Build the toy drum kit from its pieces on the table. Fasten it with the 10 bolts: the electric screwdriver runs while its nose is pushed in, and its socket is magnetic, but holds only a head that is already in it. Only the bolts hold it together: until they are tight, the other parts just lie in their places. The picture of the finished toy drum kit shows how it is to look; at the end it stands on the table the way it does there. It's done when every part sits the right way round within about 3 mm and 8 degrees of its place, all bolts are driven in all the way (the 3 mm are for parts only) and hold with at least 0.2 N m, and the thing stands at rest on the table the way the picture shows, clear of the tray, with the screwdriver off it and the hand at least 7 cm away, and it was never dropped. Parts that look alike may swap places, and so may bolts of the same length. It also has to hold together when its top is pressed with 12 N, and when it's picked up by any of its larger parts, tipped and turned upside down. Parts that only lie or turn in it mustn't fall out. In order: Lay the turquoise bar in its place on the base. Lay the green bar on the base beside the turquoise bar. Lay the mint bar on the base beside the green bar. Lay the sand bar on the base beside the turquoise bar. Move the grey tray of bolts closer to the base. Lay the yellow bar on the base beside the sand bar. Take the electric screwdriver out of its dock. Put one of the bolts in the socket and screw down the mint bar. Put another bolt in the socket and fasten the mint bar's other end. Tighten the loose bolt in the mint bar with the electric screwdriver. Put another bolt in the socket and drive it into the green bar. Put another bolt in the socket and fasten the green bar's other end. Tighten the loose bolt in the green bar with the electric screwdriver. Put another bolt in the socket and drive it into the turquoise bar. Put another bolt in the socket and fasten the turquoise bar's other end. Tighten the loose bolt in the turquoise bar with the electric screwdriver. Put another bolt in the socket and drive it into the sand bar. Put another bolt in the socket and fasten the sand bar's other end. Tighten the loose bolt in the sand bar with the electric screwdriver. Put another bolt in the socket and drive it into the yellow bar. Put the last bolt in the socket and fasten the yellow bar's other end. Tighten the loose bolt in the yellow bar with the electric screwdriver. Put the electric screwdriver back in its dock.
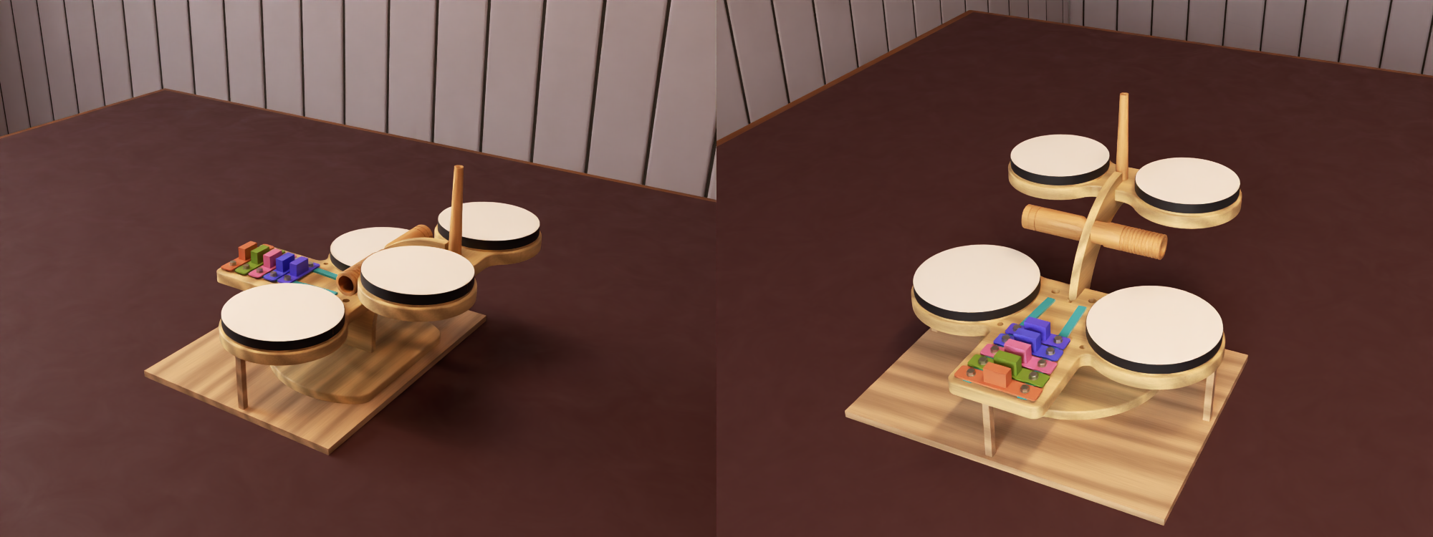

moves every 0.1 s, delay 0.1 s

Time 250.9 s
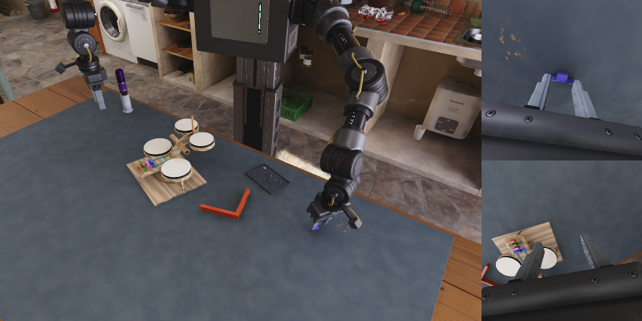C538 R377643510500600500447500585060e354554562 L561699423488596525410500456036e582597457

L498508498503500502500
L497507501
L499506503
L500503501500500500500
L500501500
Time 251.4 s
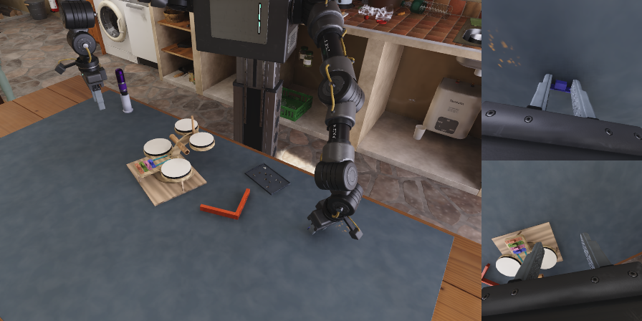C538 R377643510500600500447500585060e354554562 L560704423484594530410499456032e569605458

L500501500500500500495
hold
hold
hold
L499501500500500500495
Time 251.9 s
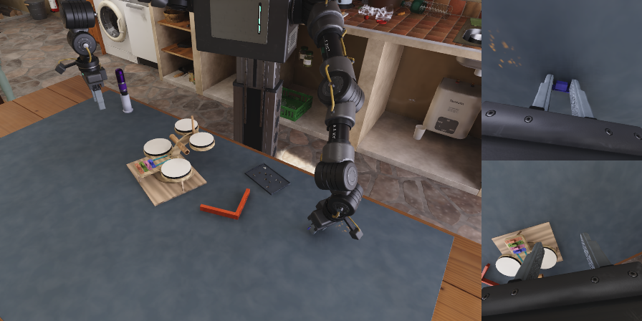C538 R377643510500600500447500585060e354554562 L561704423484594531410500456027e569605458

hold
L498501500500500500495
L499501500
L500501500500500500495
hold
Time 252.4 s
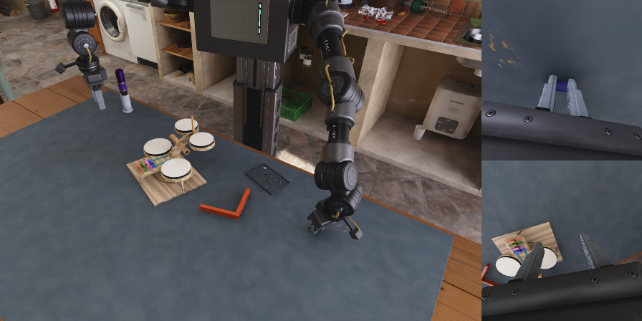C538 R377643510500600500447500585060e354554562 L560704423485594531410500455018e569605458

L500501500500500500495
hold
hold
L500501500500500500504
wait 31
L500494500
L500485501
L498482500495500498500
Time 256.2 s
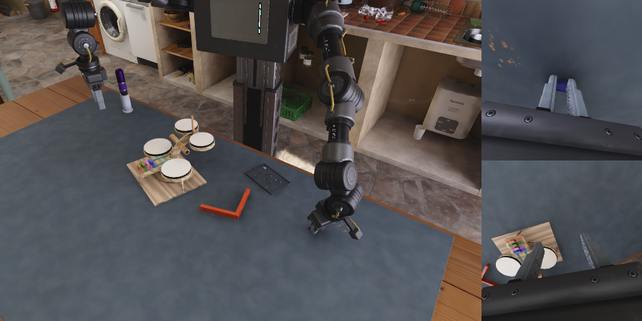C538 R377643510500600500447500585060e354554562 L560702423485594531410500456017e571603457

L495484496488501494500
L492488491482501491500
L489492488478500490500
L488496488475500489500e521490503
L487497489474500488500
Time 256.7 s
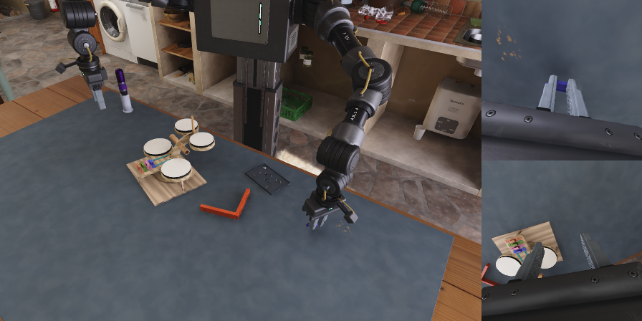C538 R377643510500600500447500585060e354554562 L558696420496599509410500456017e588596458

L487498491475500488500
L488499492475500488500
L489500492475500488500
L489501493475500487500
L489501493475500487500
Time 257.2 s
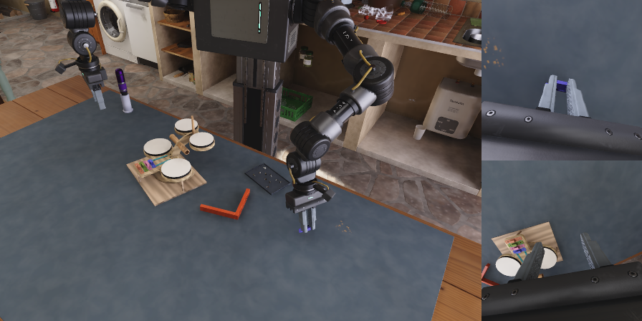C538 R377643510500600500447500585060e354554562 L551695415518591462410499456017e585597458

L488502493475500487500
L489502493475500487500
L489503493475500487500
L489503494476500488500
L490503495479500490500
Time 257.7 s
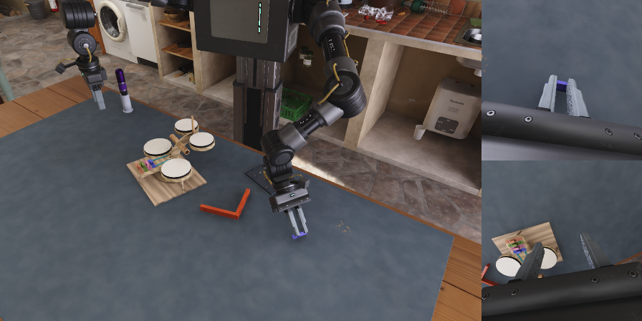C538 R377643510500600500447500585060e354554562 L545696412535562429410500456017e565611460

L493503496485500492500e468524512
L497505498491500495500
L499508499495500497500
L500509500498500499515
L500508501499500499513
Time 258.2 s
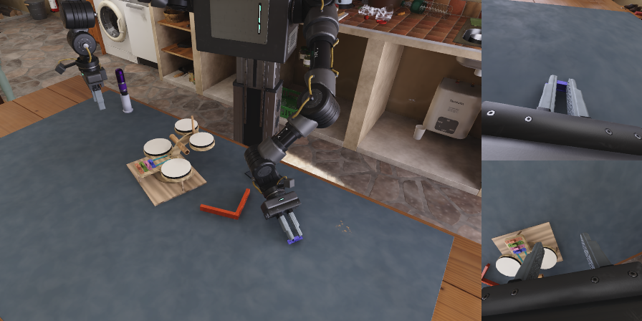C538 R377643510500600500447500585060e354554562 L542699410540543419410500456017e556618464

L500504500500500500500
L500501500
hold
hold
hold
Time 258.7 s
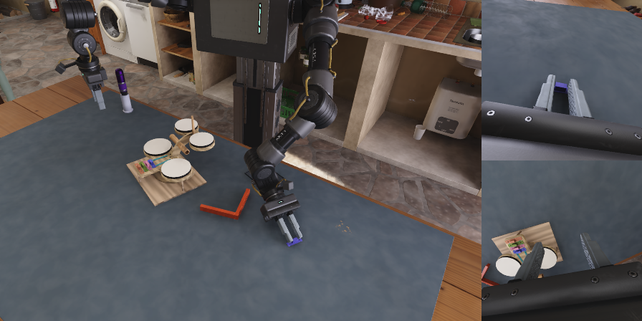C538 R377643510500600500447500585060e354554562 L542701410540543419410500456030e555619465

hold
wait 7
L500498501503500501500
L500495501507500503500
L501492500512500506500
L501490500516499508505
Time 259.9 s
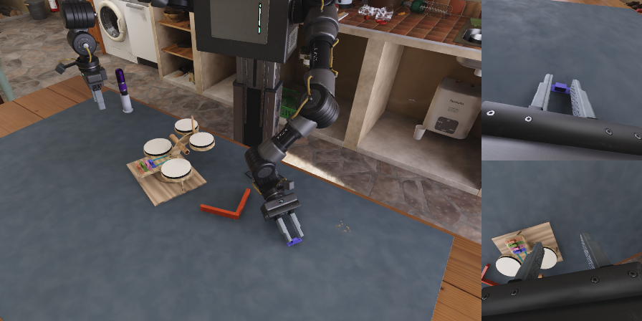C538 R377643510500600500447500585060e354554562 L542700411539547421410500456030e557617463

L501493501520500510500
L500496502522500511500
L499498502523500512500
L498499503524500512500
L498499502524500512500
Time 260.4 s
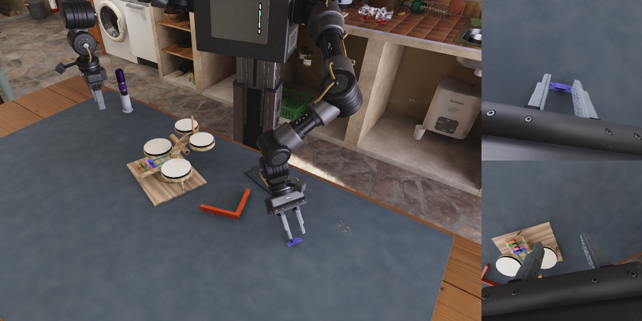C538 R377643510500600500447500585060e354554562 L542697411527578444410500456035e572601457

L499499502523500511503
L499499502523500511500
L498498502523500512504
L499498501522500511500
L499499502519500510500
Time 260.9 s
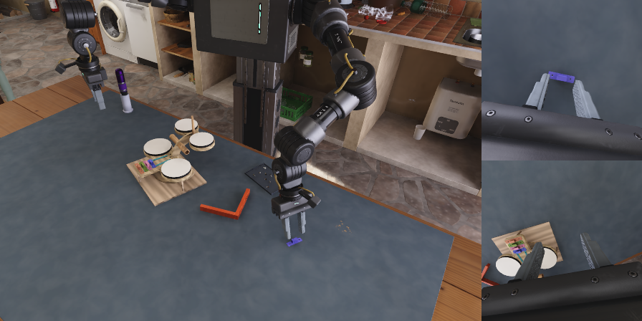C538 R377643510500600500447500585060e354554562 L541696412510598480410500456039e577597456

L499500502515500508500
L500500501510500505500
L500499501506500503504
hold
L501500500500500500497
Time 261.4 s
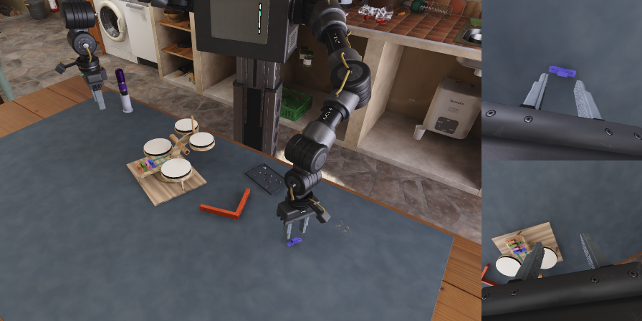C538 R377643510500600500447500585060e354554562 L541696413500600500410500456043e573597455

hold
L500500500500500500500
hold
hold
hold
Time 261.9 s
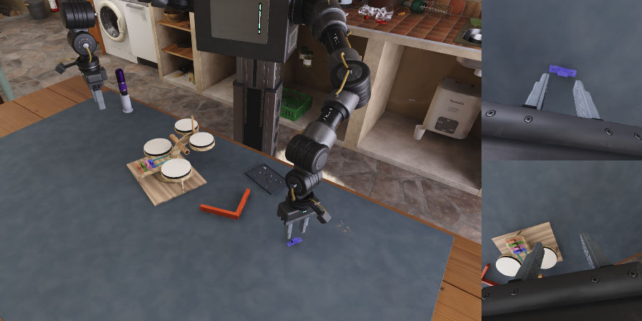C538 R377643510500600500447500585060e354554562 L541696413500600500410500456040e573597455

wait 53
L501503500500500500495
L501510499
L501515499
L501516499500500500497
L500513499
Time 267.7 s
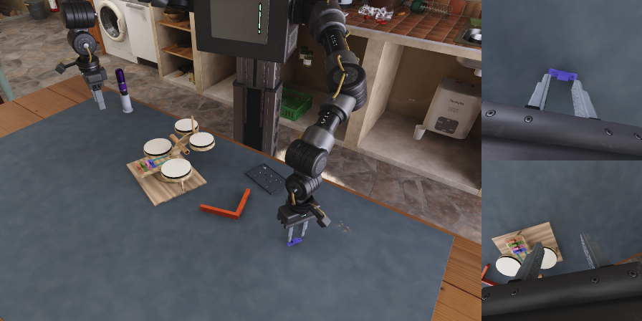C538 R377643510500600500447500585060e354554562 L541701412499600500410500456032e570600456

hold
hold
hold
L500500500500500500495
hold
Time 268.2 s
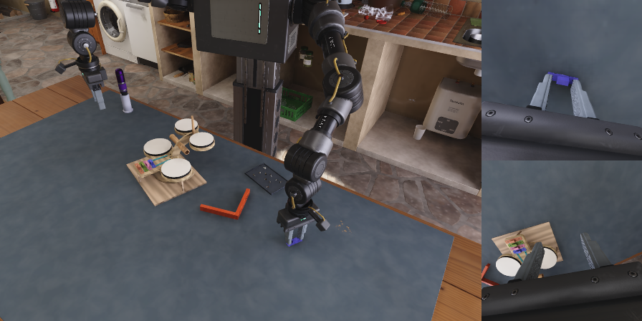C538 R377643510500600500447500585060e354554562 L541703412499600500410500456027e569601456

L500500500500500500495
hold
L500500500500500500495
hold
L500500501500500500495
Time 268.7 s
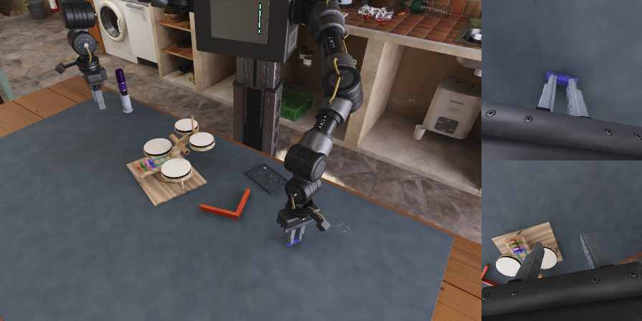C538 R377643510500600500447500585060e354554562 L541703412500600500410500456018e569602456

hold
L500500500500500500495
hold
hold
hold
L500500500500500500504
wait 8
L500498500
L500489500
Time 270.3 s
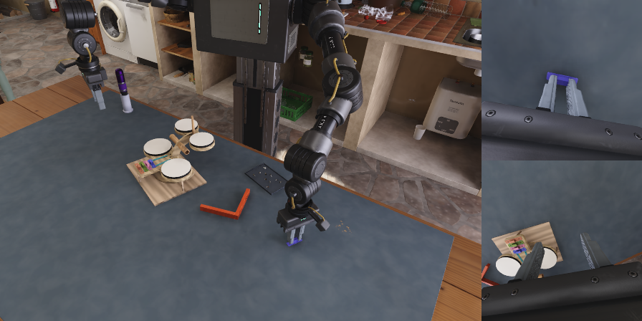C538 R377643510500600500447500585060e354554562 L541703412500600500410500456017e569601456

L499479503500501500500
L495473511500505500500
L490470522500509500500e523477497
L484469533500514500500
L480470540500517500500
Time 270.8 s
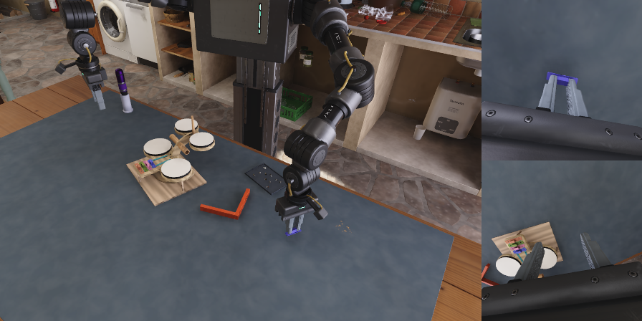C538 R377643510500600500447500585060e354554562 L538691418500600499407499464017e579592455

L477471544501519500500
L476471546501519500500
L477471546501520500500e497478496
L477471546501519500500e491472495
L478473542501518500500e484468494
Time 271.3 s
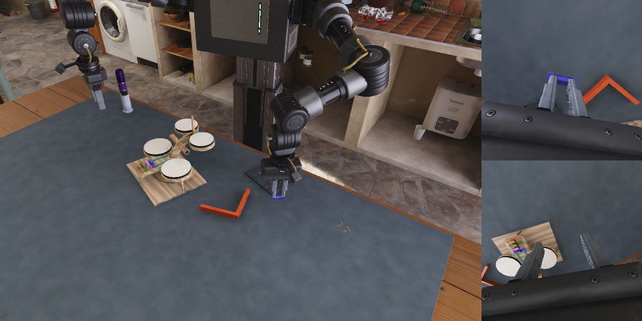C538 R377643510500600500447500585060e354554562 L527677440499600499400499496017e581582454

L481476537501515499500
L486482528501512499500
L490488518501508500500
L495495509
hold
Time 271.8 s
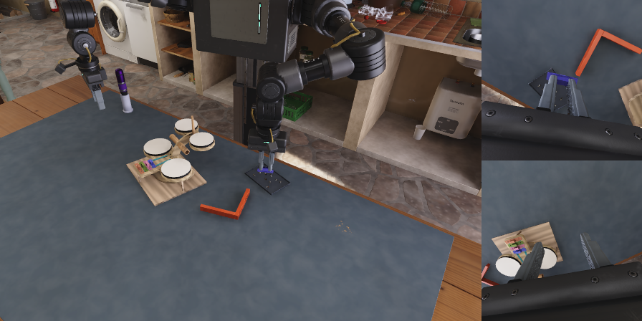C538 R377643510500600500447500585060e354554562 L519667455500600500402500517017e575574452

hold
hold
hold
hold
R500500501 L500500500500501500500 B500500497
R498500504500501500500 L496500500 B500500490
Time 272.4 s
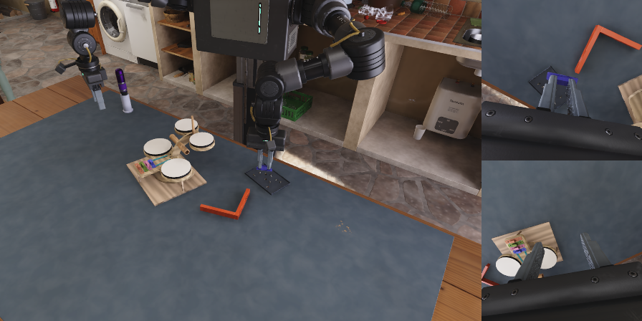C538 R377643510500600500447500585060e354554563 L519667455500600500402500518017e575574452

R494500511500502500500 L489499500500502500500 B500500478
R489500519500504500500 L481499500500504500500 B500500466
R486500526500505500500 L475499501500505499500 B500500455
R487500527500505500500 L474499502499505499500 B500500446
R490500526500505500500 L476499503499505500500e476497502 B500500437
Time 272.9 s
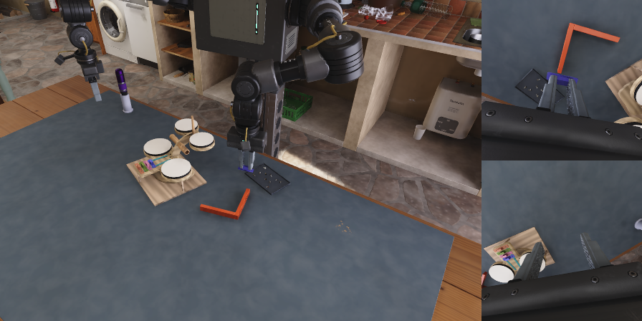C538 R368643529500600500459500591060e351555584 L501667455500600501405500531017e556575447

R494500524500505500500 L480499503500505501500 B500500430
R496500521500504500500 L483500504500504501500 B500500425
R498500517500503500500 L487500505500503500500 B500500423
R499499513500502500500 L490499504 B500500420
R500499508 L494499503500502500500 B500500420
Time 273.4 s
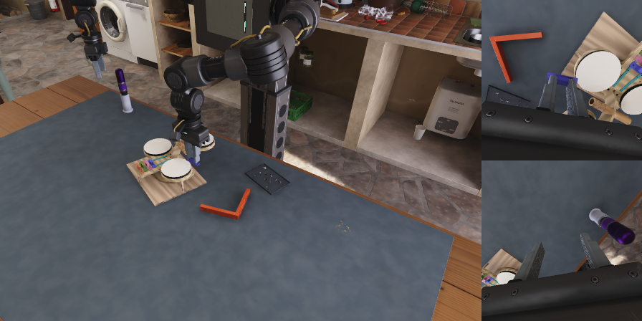C538 R357643579500600500491500600060e358557637 L458667465500600500421500561017e510574443

R500499504500501500500 B500500422
R501499499 L502500499 B500500425
R500499494500499500500 L505500497500499500500 B500500432
R499500489500498500500 L508500494500498500500 B500500438
R497500485500497500500 L510500491500497500500 B500500446
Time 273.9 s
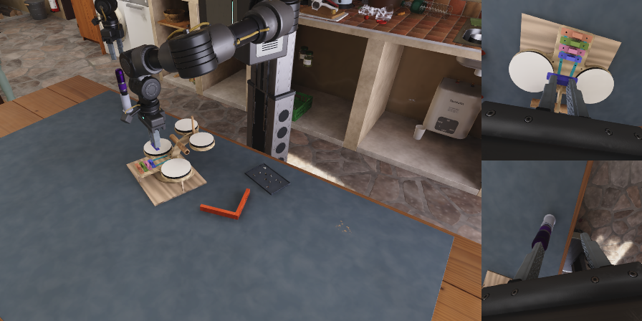C538 R362643626500600500522500598060e382557683 L424667487500600500443500582017e464574451

R496500481500497500500 L512500489500496500500 B500500456
R494499478500496500500 L514500487500496500500 B500500467
R493499475500495500500 L517500484500495500500 B500500478
R492499472500494501500 L518501482500495500500 B500500490
R492499471501495501500 L518501482501495500500
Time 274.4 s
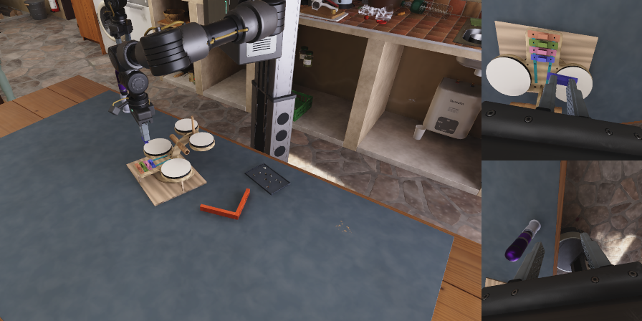C538 R365643635500600499528500596060e387555687 L418667492500600500448500586017e456574450

R493500475501496500500 L516500485501495500500
R495500484500497500500 L511500490
R498500493 L506500496
R499500499 L502499500499499500500
hold
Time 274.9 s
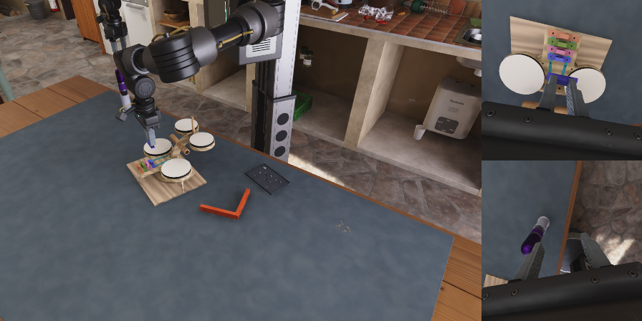C538 R362643626499600500523500597060e383555680 L423667487500600501444499583017e461575445

hold
hold
hold
hold
hold
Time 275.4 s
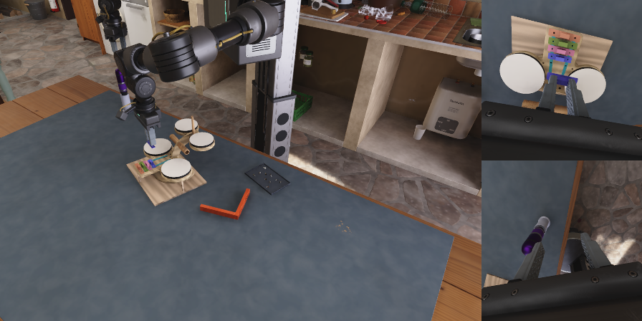C538 R362643626499600500523500597060e383555680 L424667487500600500443500582017e461574445

hold
hold
L502506499e500500500
L503513498
L504521498
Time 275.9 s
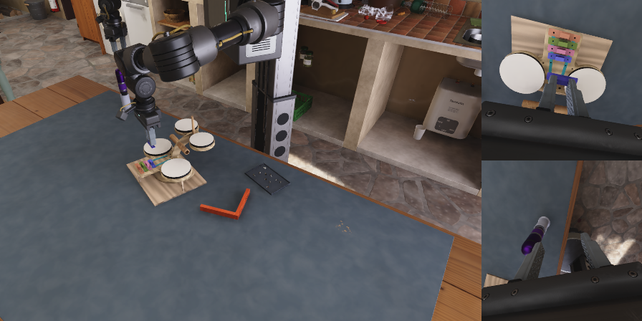C538 R362643626499600500523500597060e383555680 L424668486500600500443500582017e461575445

L504527497500499500500
L503527498
L501522499
L500513500
hold
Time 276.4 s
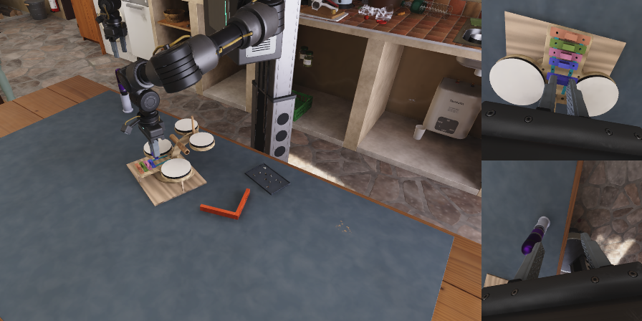C538 R362643626499600500523500597060e383555680 L425680486500600500443500582017e461583446

hold
hold
hold
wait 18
L500503500
L500506498
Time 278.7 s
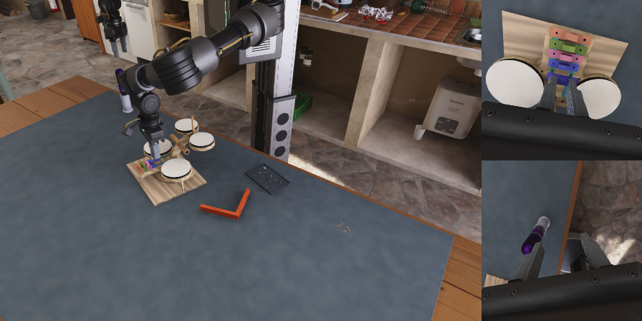C538 R362643626499600500523500597060e383555680 L425681486500600500443500582017e461583446

L500509498
L500509499
L500508501e498502502
L500507501
L500505500
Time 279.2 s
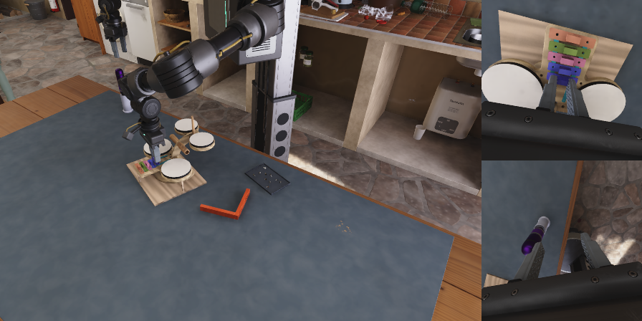C538 R362643626499600500523500597060e383555680 L425685485500600500443500582017e461585447

hold
hold
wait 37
R500500496500499500505 L500501500500500500515
R501501489500498500500e496492488 L500501500500500500507
R502501479500496500500 L500496500
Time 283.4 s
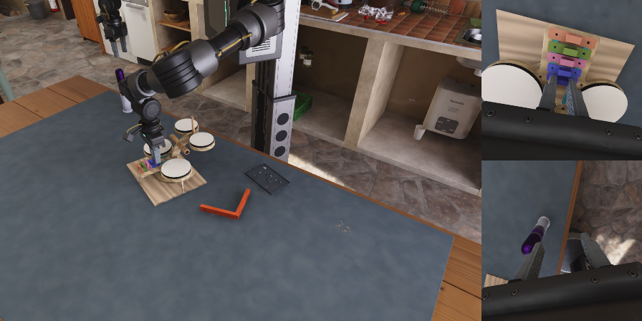C538 R362643626499600500522500598065e383554678 L425686485500600500442500582020e461586447

R503502471500494500500 L500487499
R504503467500492500504e489497470 L503476494500499500504
R504504467500492500500 L507469487500498500500
R503503471500494500500 L511466478500496500512
R503502478500496500500 L515464470500494500500
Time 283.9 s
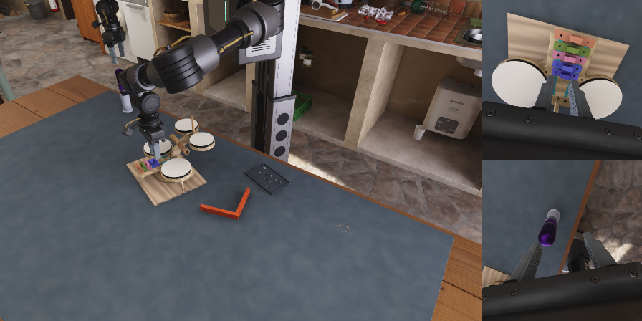C538 R363645613500600500512500599069e379552667 L426678483500600500441500581025e463580444

R502501486499497500500 L517463465500492500508
L518463463500492500500e536472479
R500500499500500500504 L518462462500493499507
R500500501500500500500 L518462462500493499500e536465486
Re501501500 L517465464500493499506e533467490
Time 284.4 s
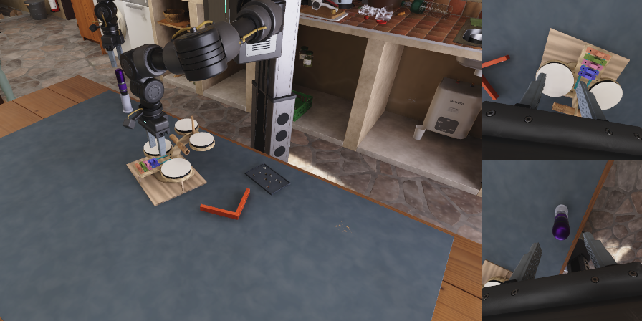C538 R364645606500600500508500600069e377552661 L434659466499600500432500573051e480567433

R500500500500500500497 L515468468500493500500e530472492
L511472473500494500503
L509482479500496500500
L505489487500498499500
L502495495
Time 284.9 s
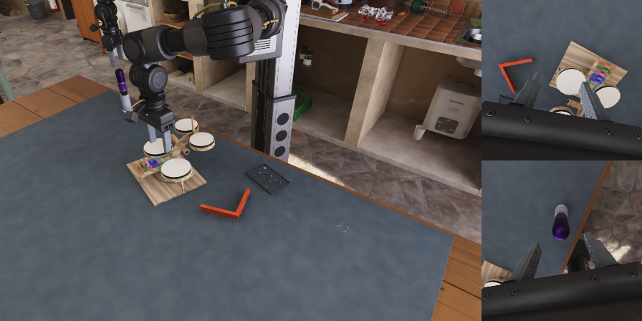C538 R364645606500600500508500600070e377551660 L442644450499600500424499566060e496555429

hold
hold
L500500500
hold
hold
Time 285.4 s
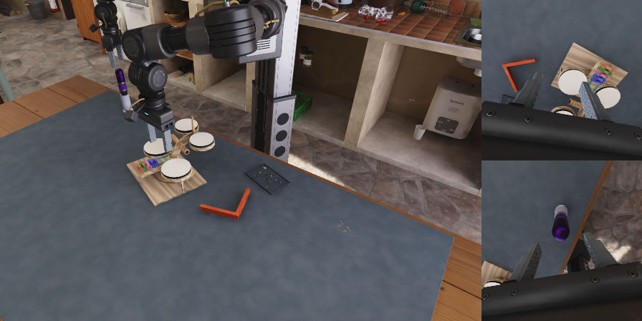C538 R364645606500600500508500600070e377551660 L442643449500600500424500565060e495555429

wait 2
R500502500500500500488
R499509500
R499517499500500500482
R500525499
R500529500
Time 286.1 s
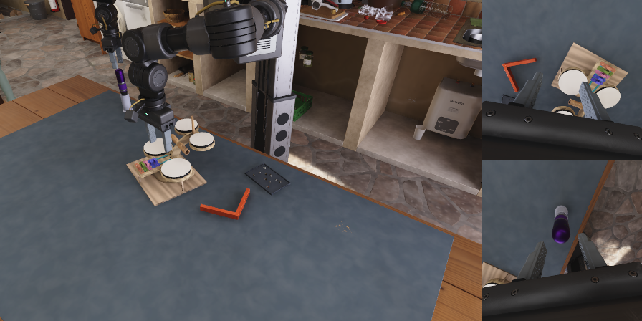C538 R364650606500600500508500600052e376555659 L442643449500600500424500565060e495555429

R500531501
R500530501
R500529500
R500526499
R500521499
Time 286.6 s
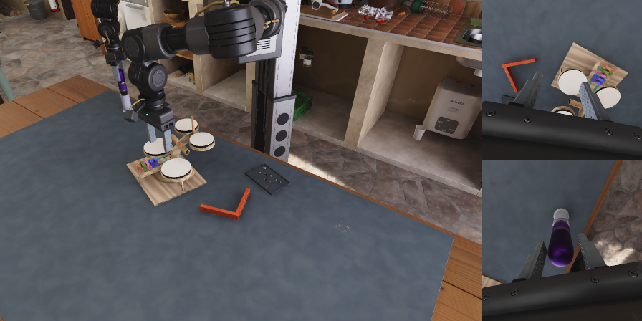C538 R364664606500600500508500600052e374564658 L442643449500600500424500565060e495555429

R501515500
hold
hold
R500500500
R500500500500500500460
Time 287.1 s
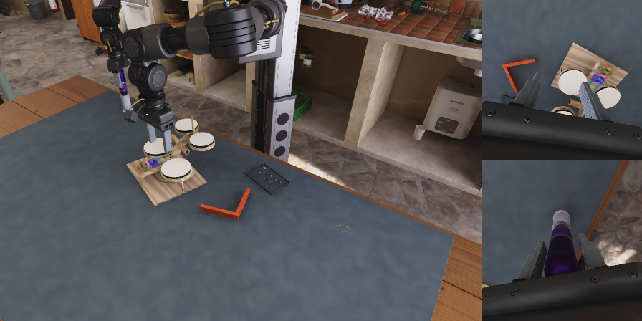C538 R364670606500600500508500600052e374568657 L442643449500600500424500565060e495555429

R500500500500500500460
R500500500500500500460
R500500501500500500460
R500500500500500500490
R500500500500500500490
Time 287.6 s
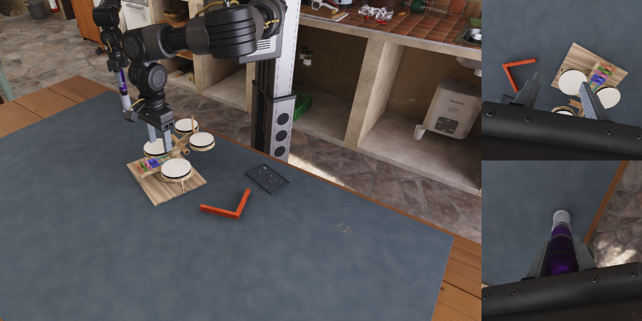C538 R364670606500600500508500600035e374568657 L442643449500600500424500565060e495555429

R500500500500500500490
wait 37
R500496500
R500486500
R499474500
R500463500e503475506
R500459500 Le500496501
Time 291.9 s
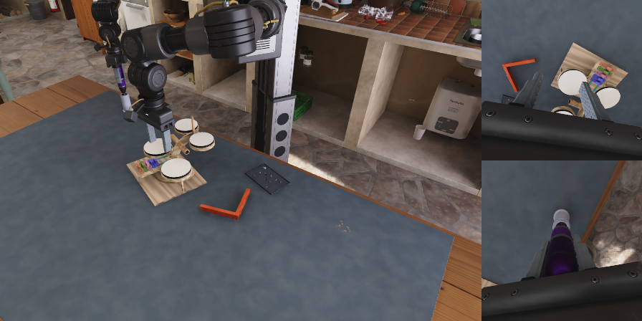C538 R364662606500600500508500600035e375563658 L442643449500600500424500565060e495555429

R501457501
R501458501
R501460500
R502464494500498500500
R505470486500496500500e503479491
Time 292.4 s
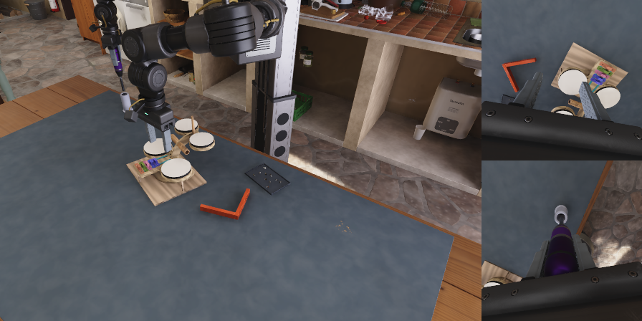C538 R364642606500600500507500600035e377550661 L442643449500600500424500565060e495554429

R511476475500493500500
R518482462500490500500
R524487452500487500500
R526491448500485500500e497490451
R525493447500485500500
